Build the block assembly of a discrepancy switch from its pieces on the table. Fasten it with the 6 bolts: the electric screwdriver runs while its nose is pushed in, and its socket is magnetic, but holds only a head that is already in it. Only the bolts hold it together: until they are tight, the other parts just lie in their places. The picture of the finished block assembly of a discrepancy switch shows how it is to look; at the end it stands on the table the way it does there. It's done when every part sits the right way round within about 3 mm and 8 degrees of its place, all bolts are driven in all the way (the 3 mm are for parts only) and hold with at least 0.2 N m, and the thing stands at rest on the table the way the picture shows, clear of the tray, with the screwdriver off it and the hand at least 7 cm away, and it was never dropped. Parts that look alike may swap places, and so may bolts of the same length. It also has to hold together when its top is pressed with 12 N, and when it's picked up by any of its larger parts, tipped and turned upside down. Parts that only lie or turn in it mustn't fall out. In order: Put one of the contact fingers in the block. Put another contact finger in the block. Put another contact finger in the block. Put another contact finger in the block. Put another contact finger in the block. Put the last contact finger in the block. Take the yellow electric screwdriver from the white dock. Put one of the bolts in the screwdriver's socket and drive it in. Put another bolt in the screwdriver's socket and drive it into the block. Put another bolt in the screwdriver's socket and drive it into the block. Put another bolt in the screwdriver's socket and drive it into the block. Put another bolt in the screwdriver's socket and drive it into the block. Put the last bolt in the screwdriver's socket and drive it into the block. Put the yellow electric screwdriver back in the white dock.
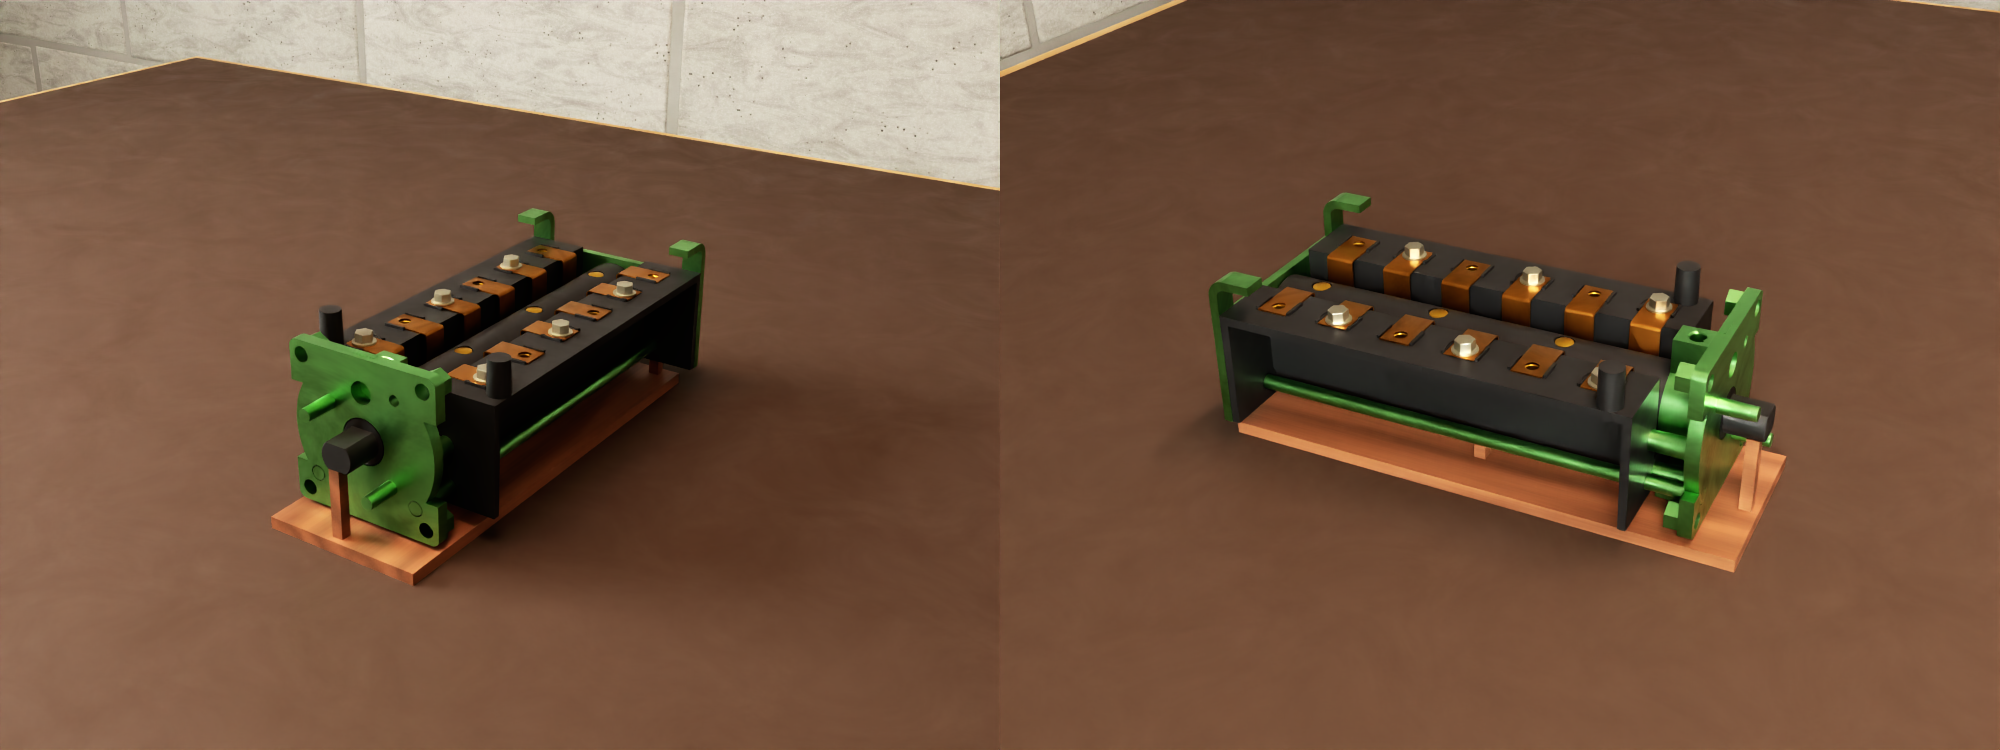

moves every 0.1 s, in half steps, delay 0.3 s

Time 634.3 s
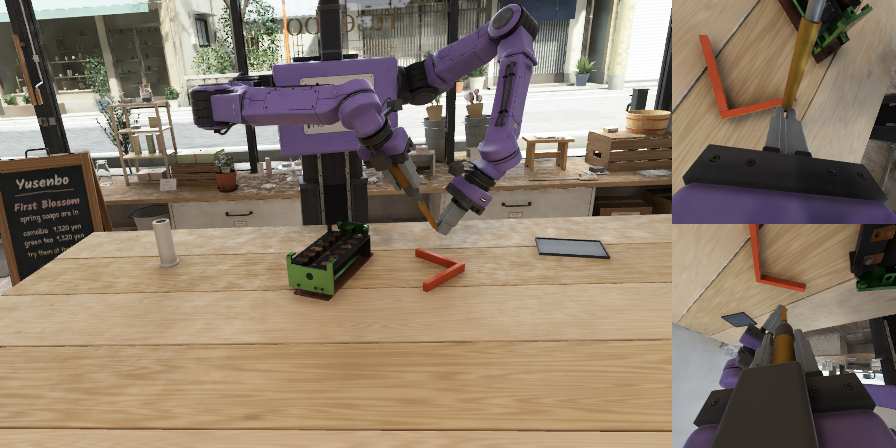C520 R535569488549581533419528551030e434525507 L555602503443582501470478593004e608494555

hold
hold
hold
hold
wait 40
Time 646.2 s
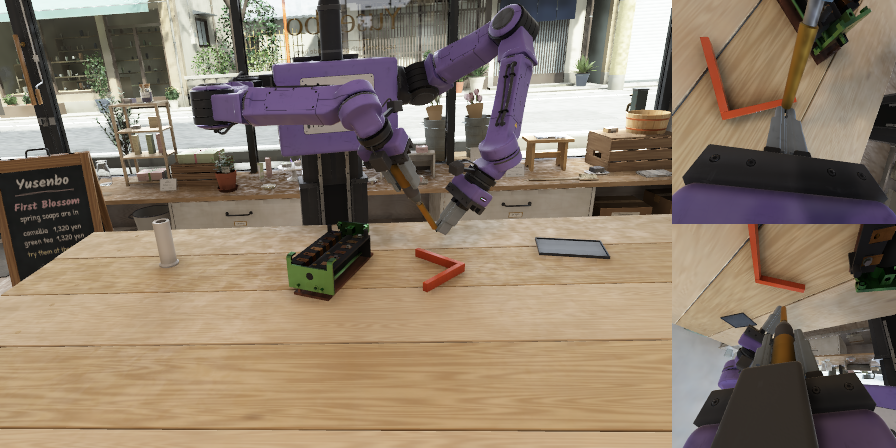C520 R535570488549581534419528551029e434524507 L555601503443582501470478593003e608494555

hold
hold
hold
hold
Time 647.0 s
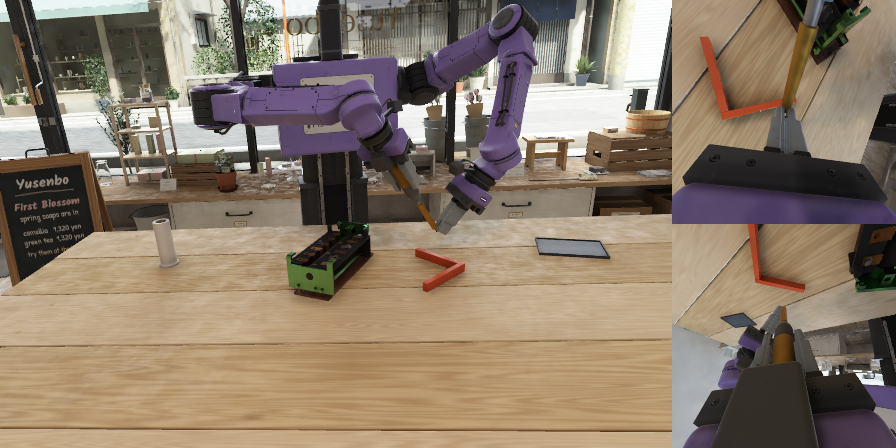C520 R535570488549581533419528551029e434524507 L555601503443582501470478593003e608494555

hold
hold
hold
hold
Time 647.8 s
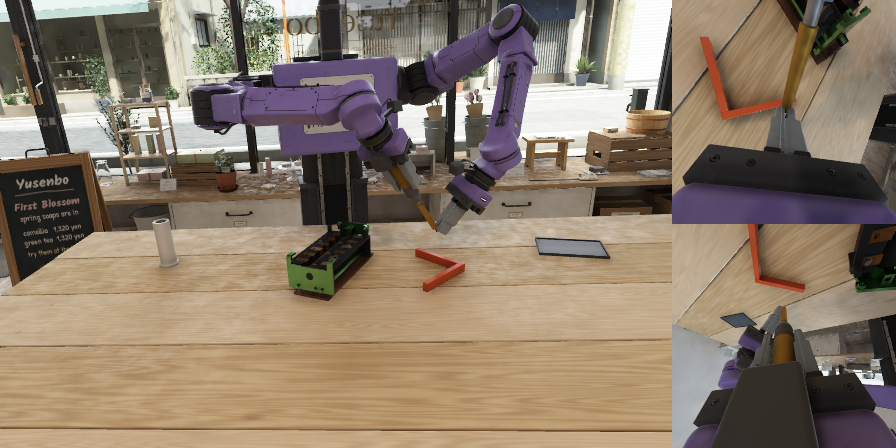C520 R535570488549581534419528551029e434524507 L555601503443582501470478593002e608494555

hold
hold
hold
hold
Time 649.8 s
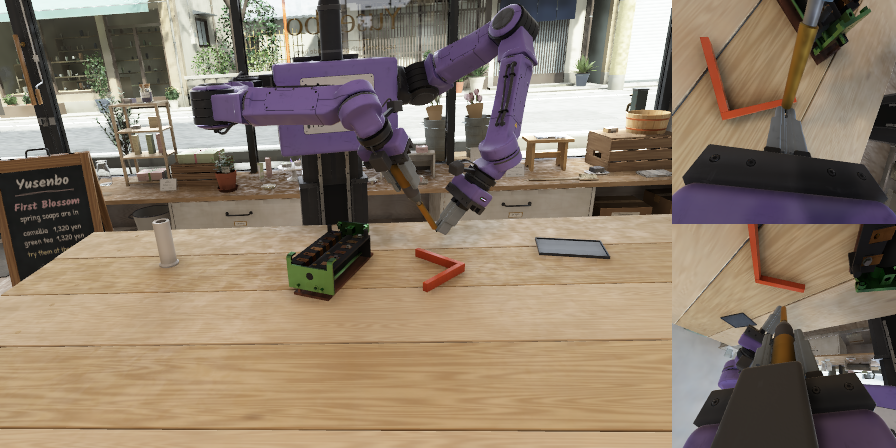C520 R535570488548581534419528551029e435524507 L555601503443582501470478593002e608494555

hold
hold
hold
hold
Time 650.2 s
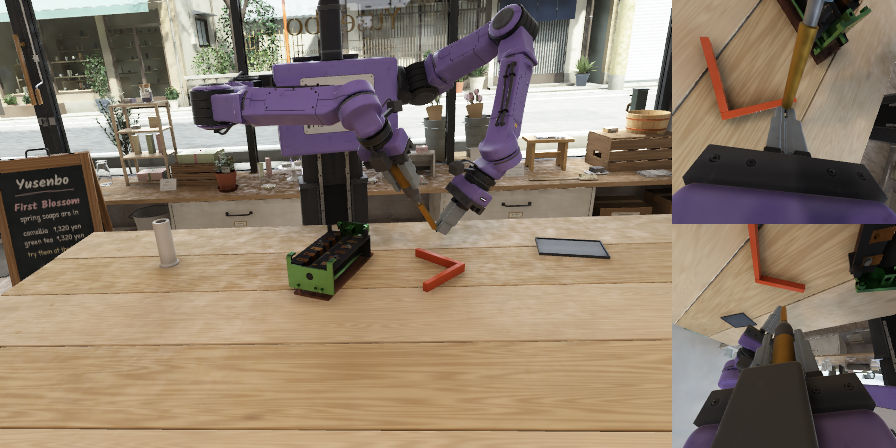C520 R535570488549581534419528551029e434524507 L555601503443582501470478593003e608494555

hold
hold
hold
hold
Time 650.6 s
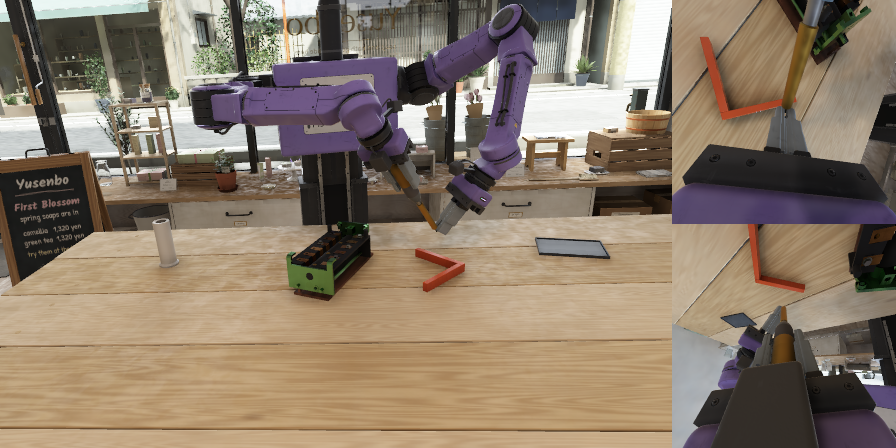C520 R535570488549581534419528551029e434524507 L555601503443582501470478593002e608494555

hold
hold
hold
hold
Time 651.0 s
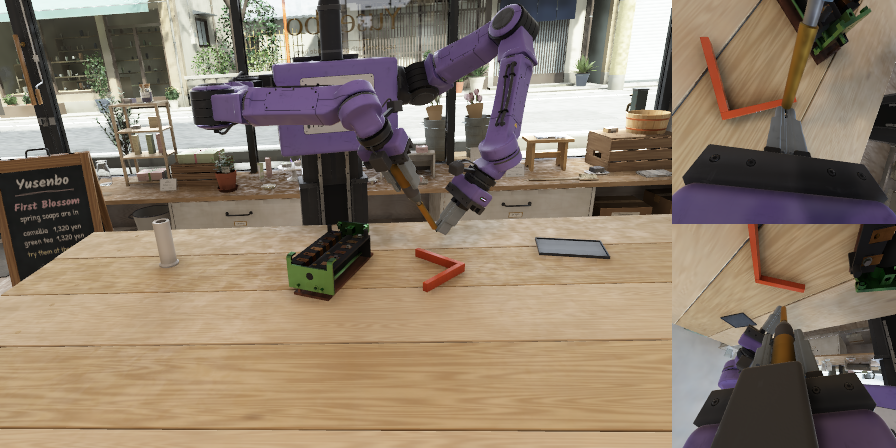C520 R535570488548581534419528551029e435524507 L555601503443582501470478593002e608494555

hold
hold
hold
hold
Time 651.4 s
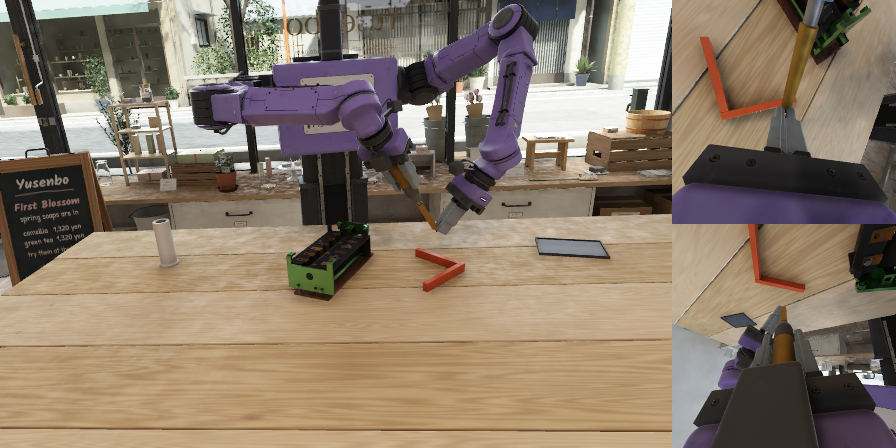C520 R535570488549581534419528551029e434524507 L555601503443582501470478593002e608494555

hold
hold
hold
hold
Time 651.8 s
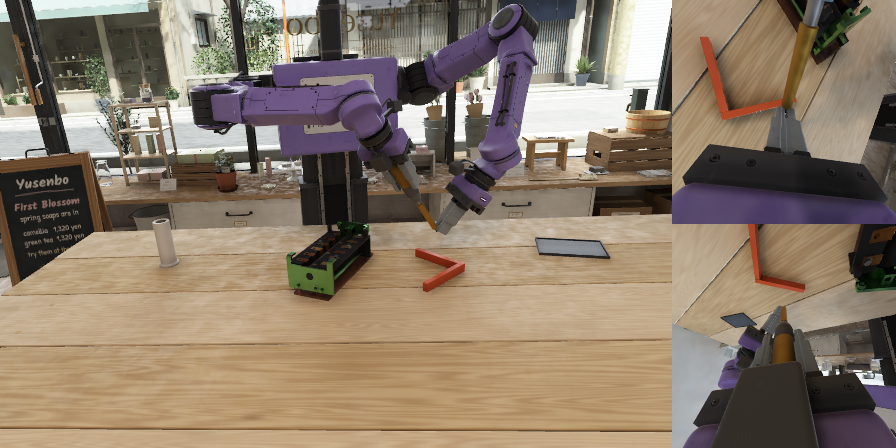C520 R535570488549581534419528551029e434524507 L555601503443582501470478593002e608494555

hold
hold
hold
hold
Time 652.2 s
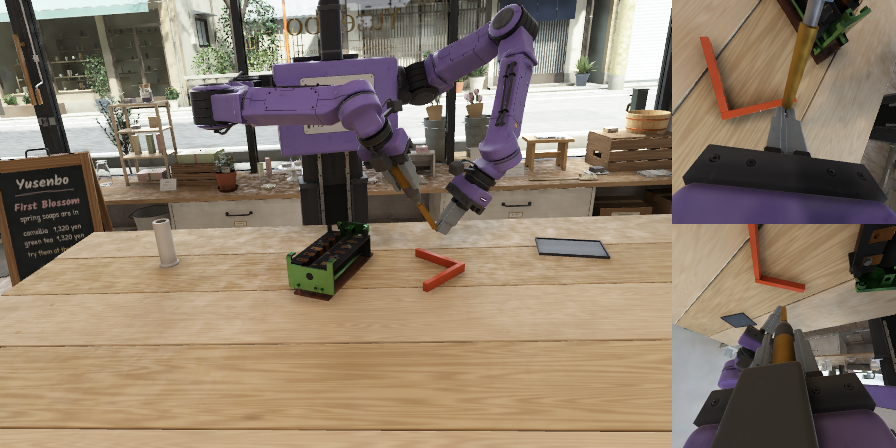C520 R535570488549581534419528551029e434524507 L555601503443582501470478593002e608494555

hold
hold
hold
hold
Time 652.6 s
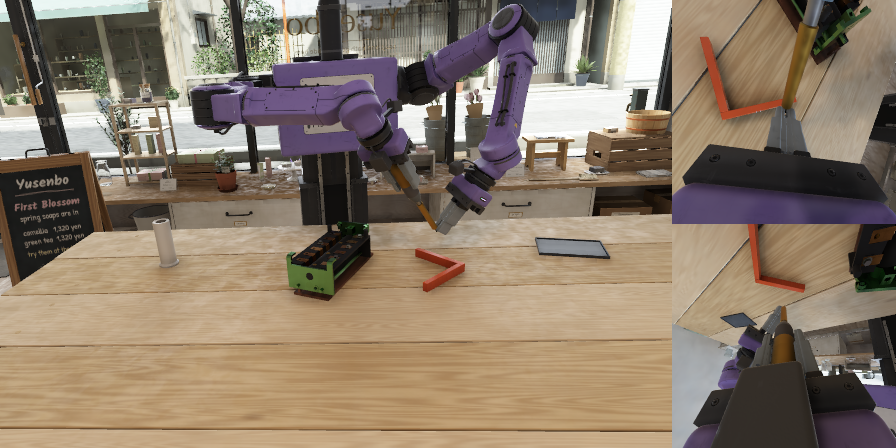C520 R535570488549581534419528551029e434524507 L555601503443582501470478593002e608494555

hold
hold
hold
hold
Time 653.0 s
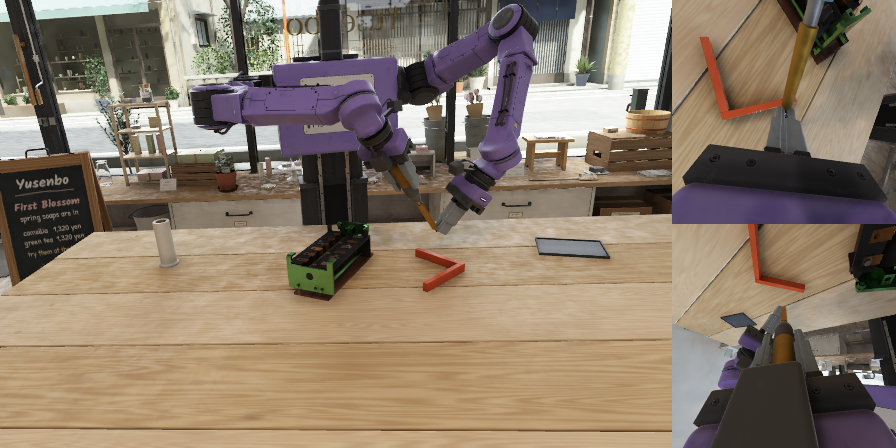C520 R535570488549581534419528551029e434524507 L555601503443582501470478593002e608494555

hold
hold
hold
hold
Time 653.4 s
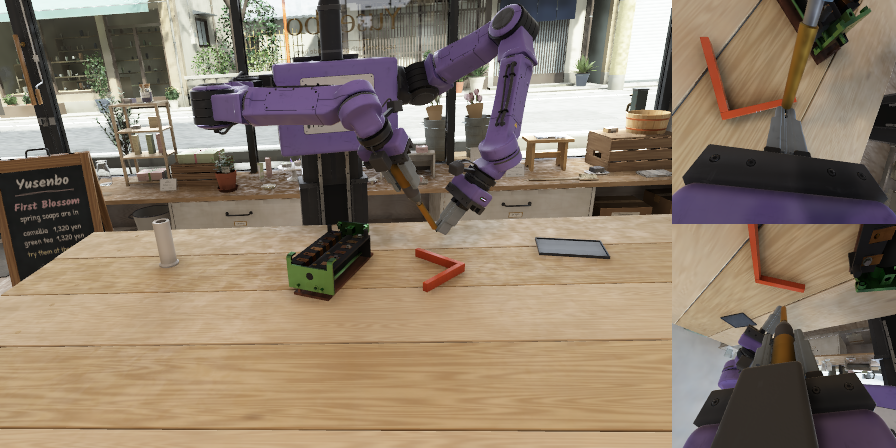C520 R535570488548581534419528551029e434524507 L555601503443582501470478593002e608494555

hold
hold
hold
hold
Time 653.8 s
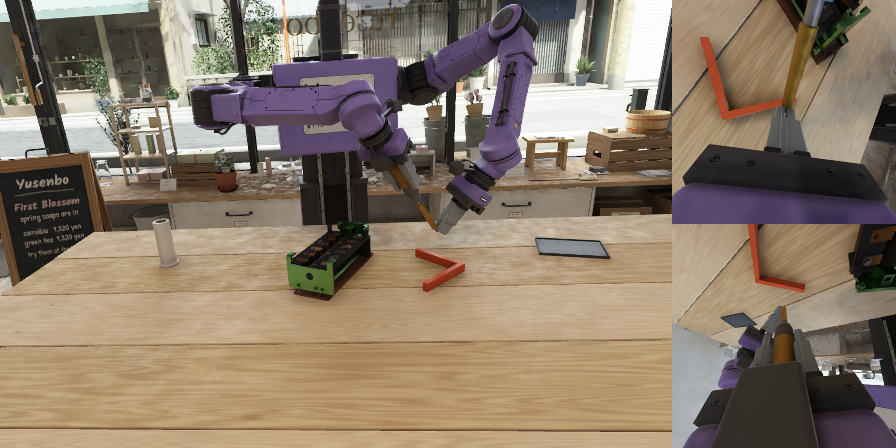C520 R535570488549581534419528551029e434524507 L555601503443582501470478593002e608495555

hold
hold
hold
hold
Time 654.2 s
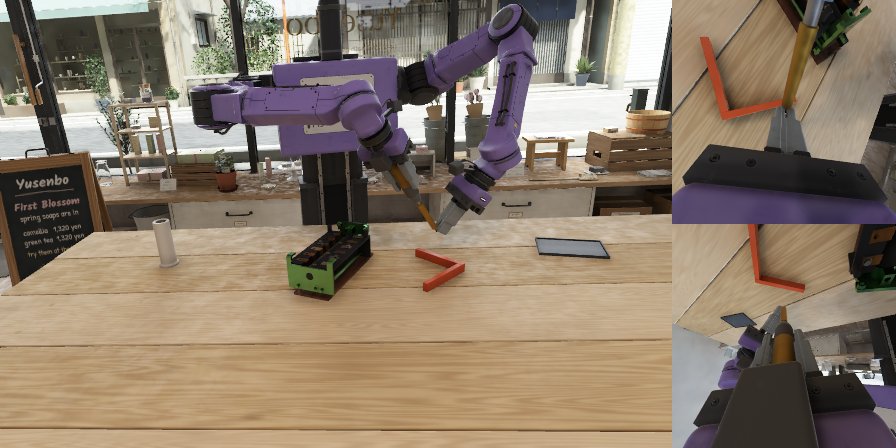C520 R535570488549581534419528551029e434524507 L555601503443582501470478593002e608494555

hold
hold
hold
hold
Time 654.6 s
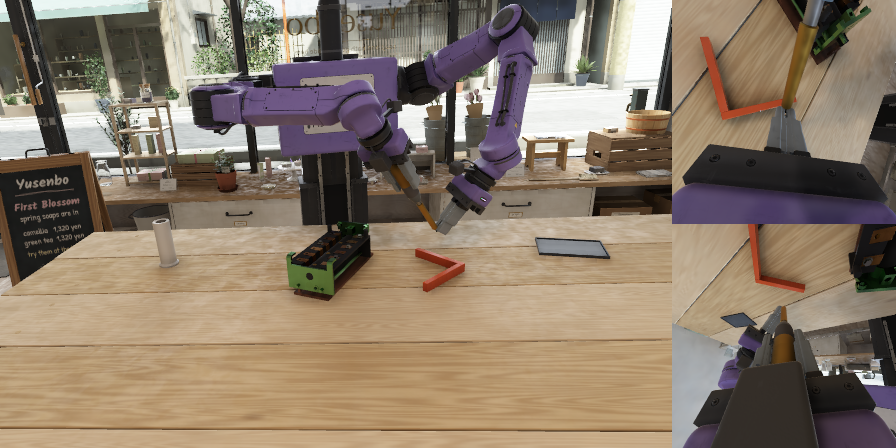C520 R535570488549581534419528551029e434524507 L555601503443582501470478593002e608495555

hold
hold
hold
hold
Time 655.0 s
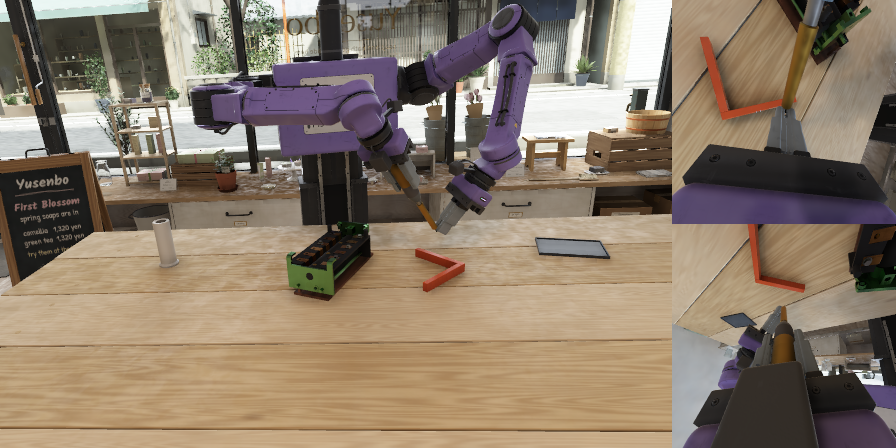C520 R535570488548581534419528551029e435524507 L555601503443582500470478593002e608494555

hold
hold
hold
hold
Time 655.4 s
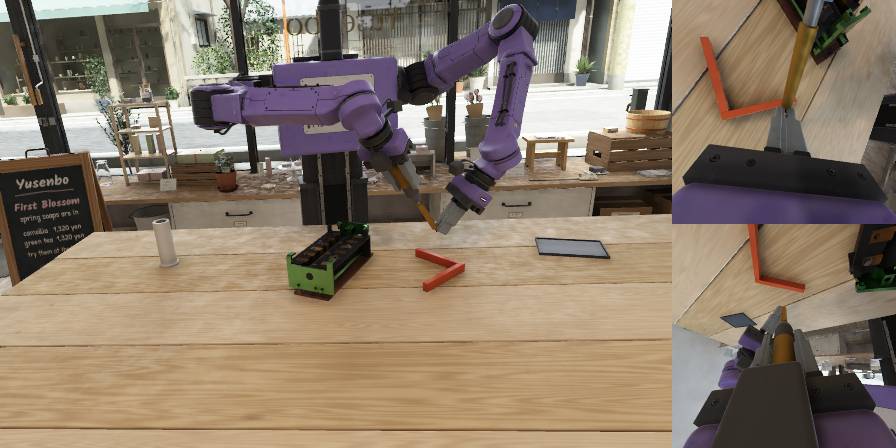C520 R535570488549581534419528551029e434524507 L555601503443582501470478593002e608494555

hold
hold
hold
hold
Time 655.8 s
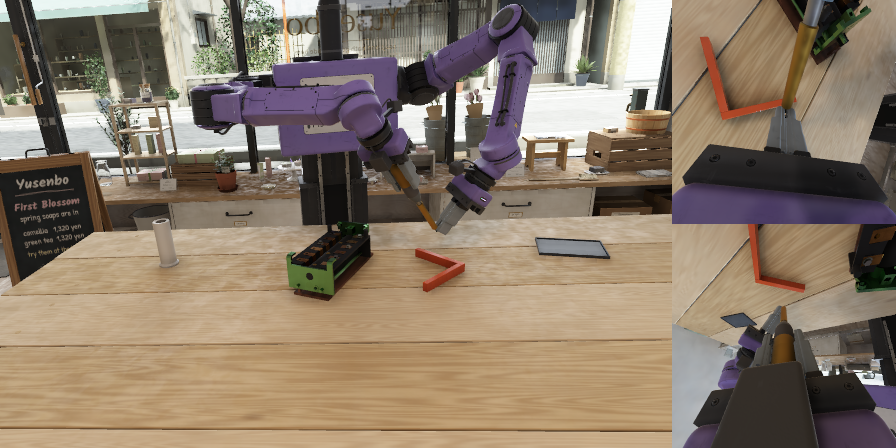C520 R535570488549581534419528551029e434524507 L555601503443582501470478593002e608494555

hold
hold
hold
hold
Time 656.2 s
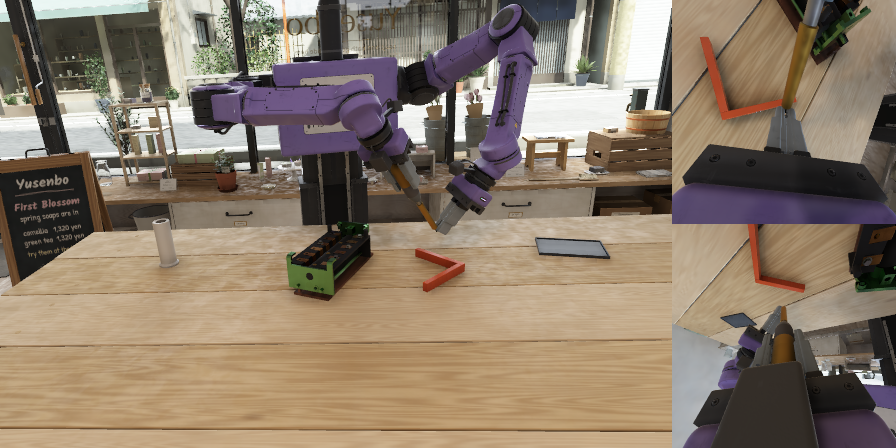C520 R535570488548581534419528551029e435524507 L555601503443582501470478593002e608494555

hold
hold
hold
hold
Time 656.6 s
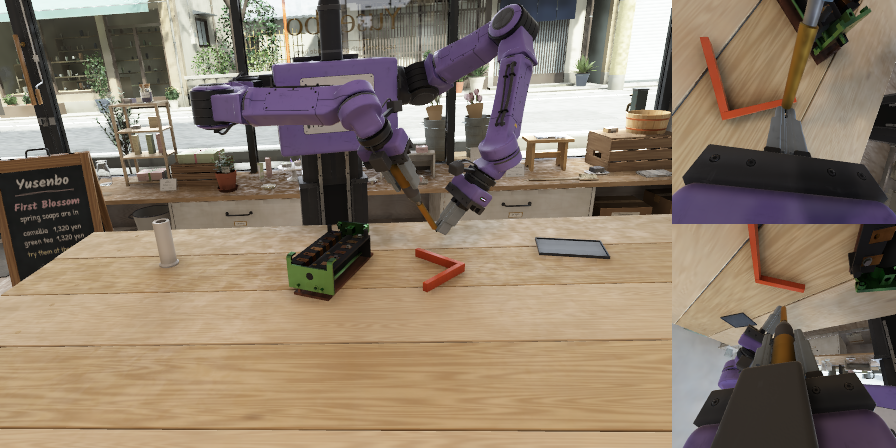C520 R535570488549581534419528551029e434524507 L555601503443582501470478593002e608494555

hold
hold
L498500501500500500515
L498500501500500500510
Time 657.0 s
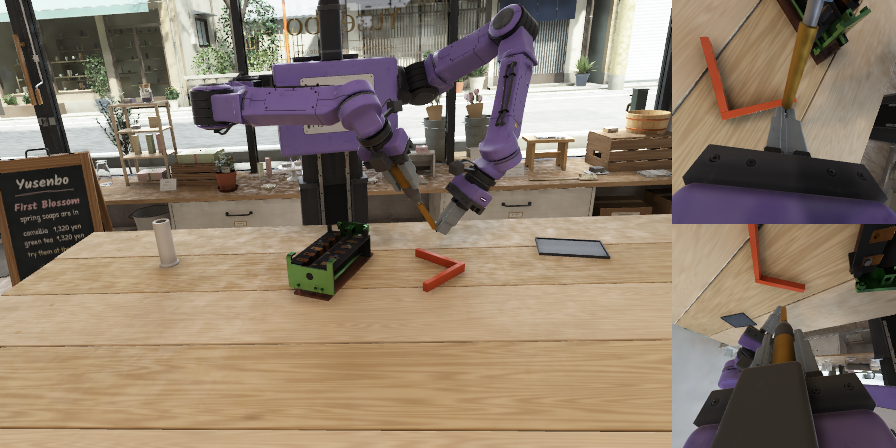C520 R535570488549581534419528551029e434524507 L555601503443582501470478593002e608495555

hold
hold
L500500500
R492486496 L504494499
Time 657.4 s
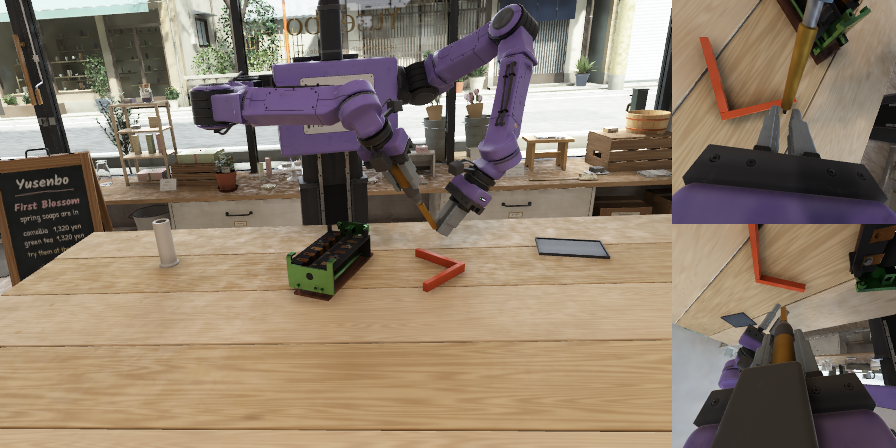C520 R535570488549580534419528551029e434525507 L555601503443582501470478593015e608494555

R482470488 L512484499
R457452482496500505500e475476503 L524470502
R429444480491500514500 L536460506500500500540
R402442480483500524500 L550460518500500500540
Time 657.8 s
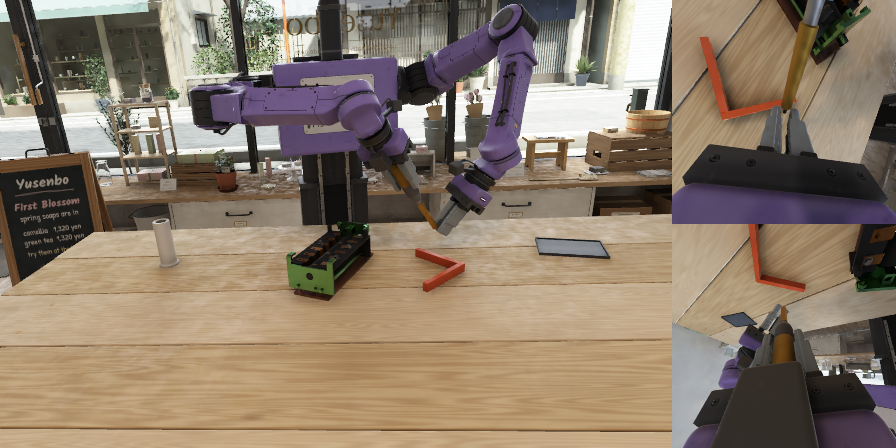C520 R535569488549580534419528551029e434524507 L555601503443582501470478593012e608494555

R387444483479500530500e440438516 L563466529500500500533
R380450483477500534500 L568476540
R377454483477500534500e440446526 L570482543
R373462481477500536500 L564490541
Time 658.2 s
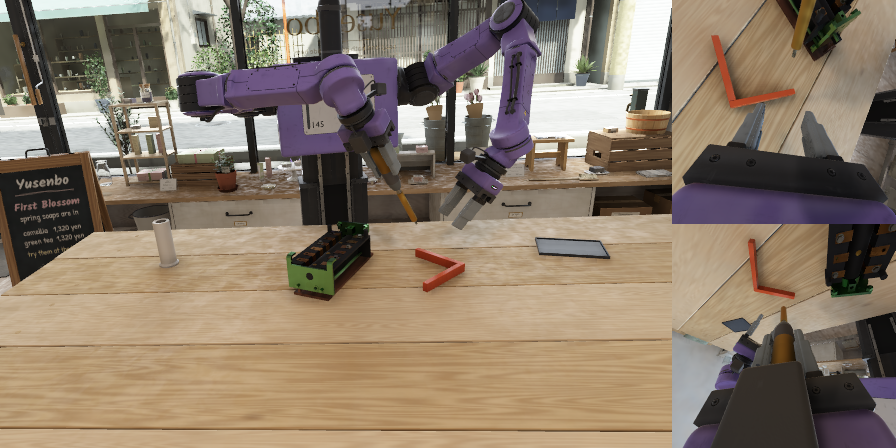C520 R522560484541587528417524550029e428518508 L562595504443582500470478593060e610491560

R371468482475500538500e445456532 L556494536
R380480483477500536500 L544496530
R396494486479500530500 L536498526
R420508488485500523500e466492517 L528500522
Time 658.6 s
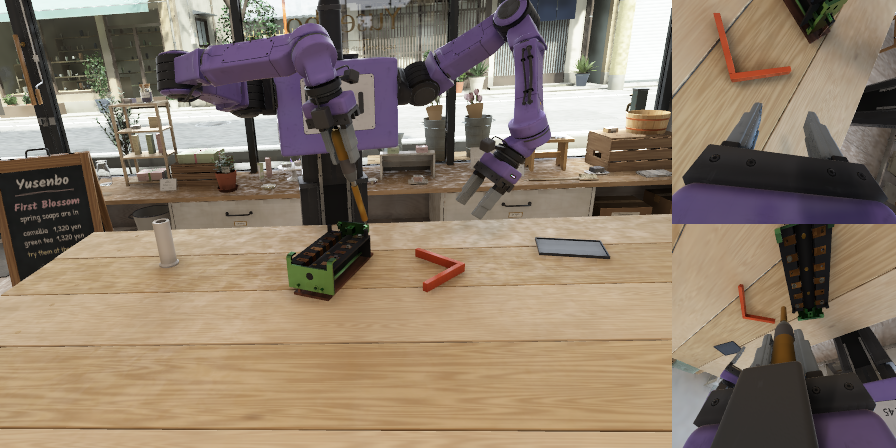C520 R500552481523596514413513547029e417508512 L574592512442582500469479593060e615489570

R445520492490500517500 L523502515
R468524496494500512500 L518502512
R483524497 L516500508
R492516499 L510500507
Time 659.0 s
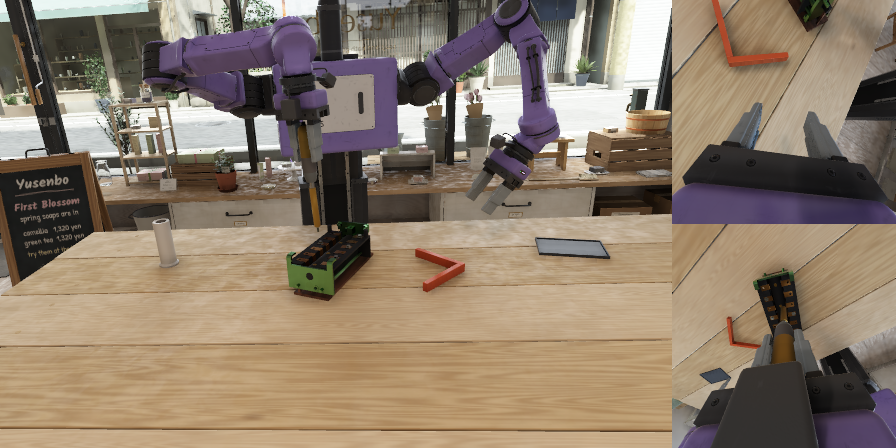C520 R483551478506600502411504546029e408503517 L580591516442582500470478593060e617488576

hold
hold
hold
hold
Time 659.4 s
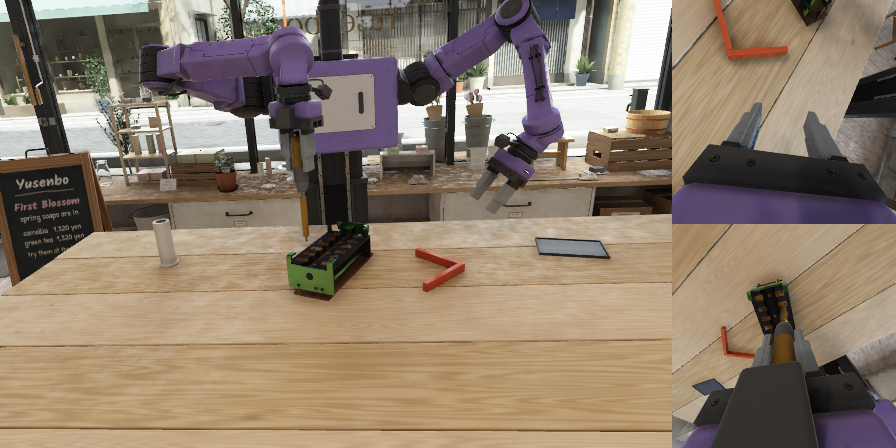C520 R480555478502600501411502546029e406504518 L583591518442582500470478593060e618488577

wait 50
R500506503
R498516504
R497524502
R497524502
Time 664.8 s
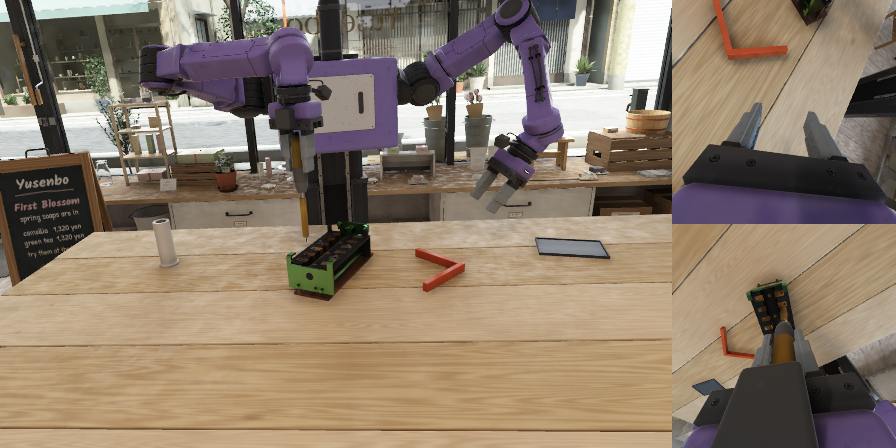C520 R479555478502600500411502546029e406504518 L583591518443582500470478593060e618488577

R498520501
R498514501
R498510501
R498508501
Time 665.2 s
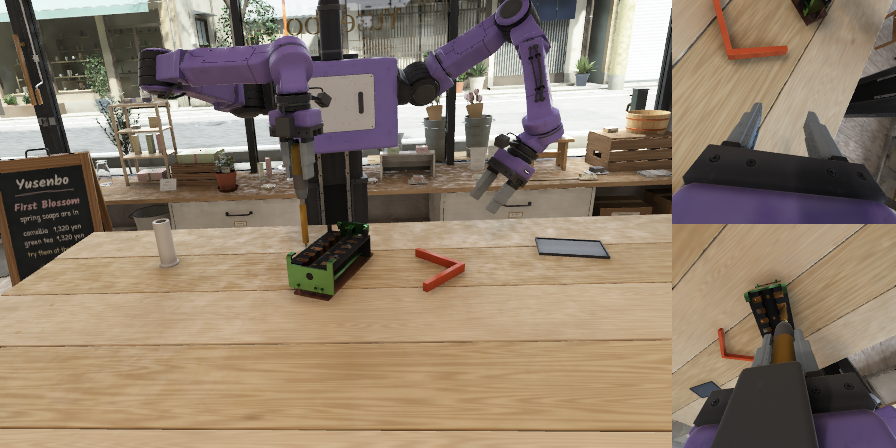C520 R479558478502600500411502546029e406506518 L583591518443582500470478593060e618488577

hold
R500504500
hold
R501502502
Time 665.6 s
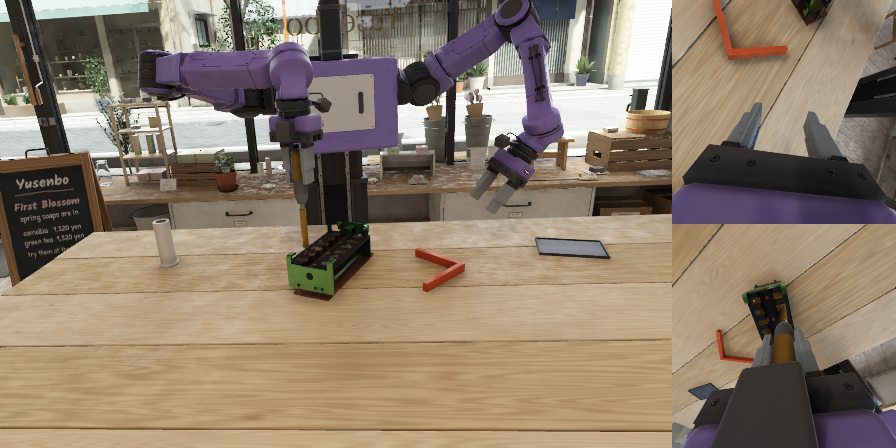C520 R479561478502600500411502546029e405507518 L583591518443582500470478593060e618488577

hold
R500500503
R500500500
hold
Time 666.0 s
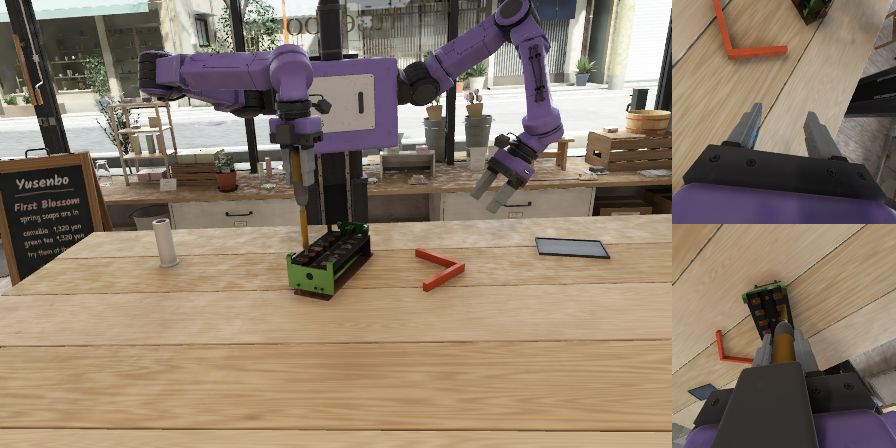C520 R479562478502600500411502546029e405507517 L583591518443582500470478593060e618488577

R500500500
R501500502
hold
R498500501
R500500500e499508498
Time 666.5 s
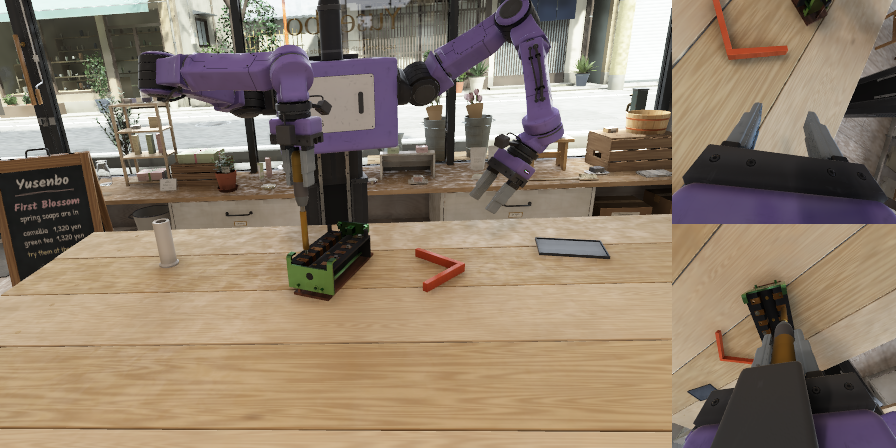C520 R479562478502600500411502546029e405507517 L583591518443582500470478593060e618488577

R502500499
hold
hold
hold
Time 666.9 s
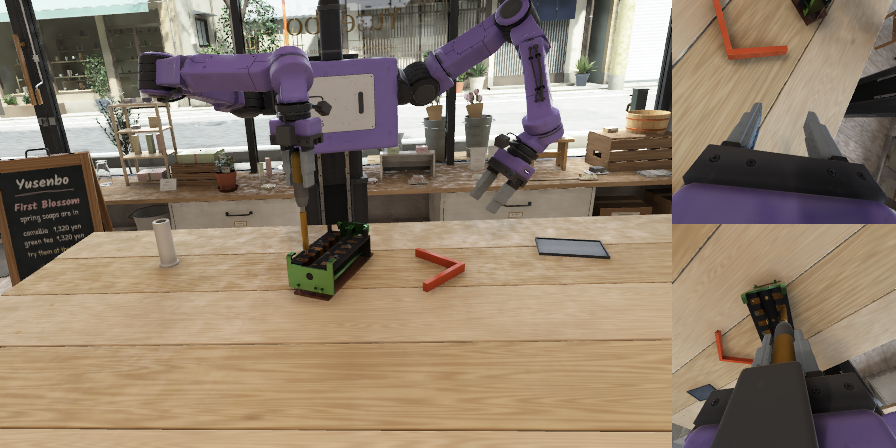C520 R479563478502600501411502546029e405507517 L583591518443582500470478593060e618488577

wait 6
R500500500
R499504498
R499506498
R500508500
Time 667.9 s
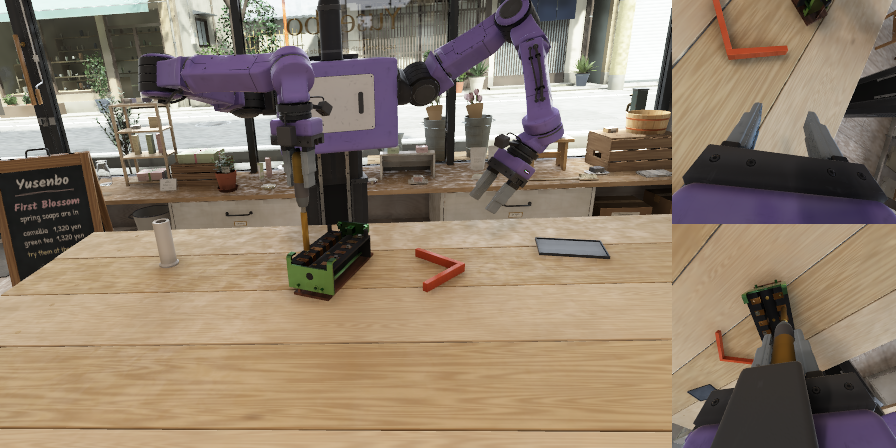C520 R479563478502600500411502546029e405508517 L583591518443582500470478593060e618488577

R500506500
R500506500
R500508500
hold
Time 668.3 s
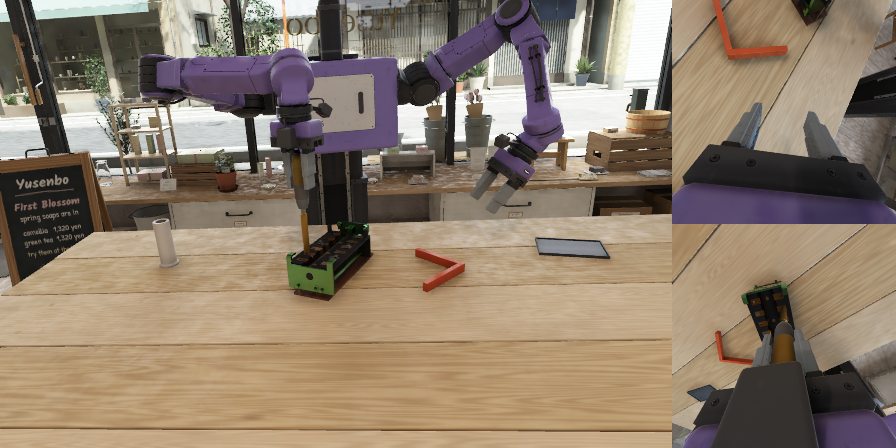C520 R479564478502600501411502546029e405509517 L583591518443582500470478593060e618488577

R500510500
hold
hold
R500508500
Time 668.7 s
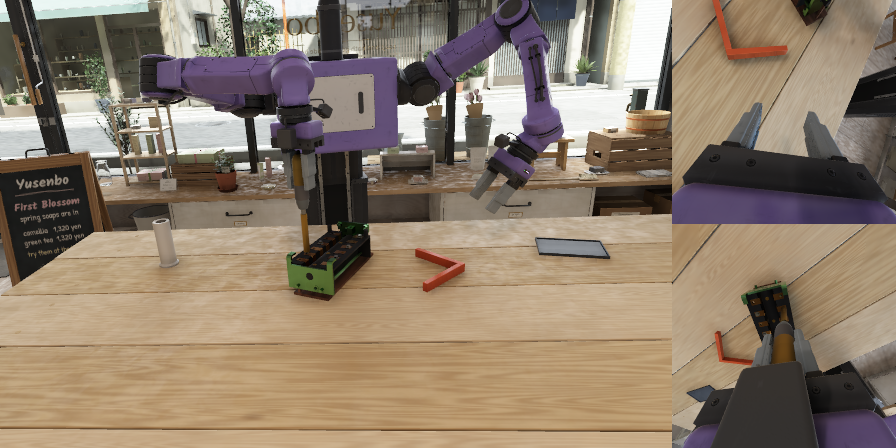C520 R479564478502600500411501546029e405509517 L583591518443582500470478593060e618488577

hold
R500510500
hold
hold
